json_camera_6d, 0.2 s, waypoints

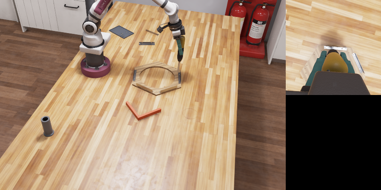R 203 -236 1667, 26 74 62, -7 65 -75, 31. Camera 1107, 2 -75 -66
{"arm": {"position": [0.203, -0.236, 1.667], "rotation": [0.963, -0.154, -0.222, -0.070, 0.653, -0.754], "gripper": 0.031}}

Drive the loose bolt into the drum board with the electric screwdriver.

{"arm": {"position": [0.207, -0.233, 1.674], "rotation": [0.960, -0.165, -0.226, -0.064, 0.657, -0.751], "gripper": 0.000}}
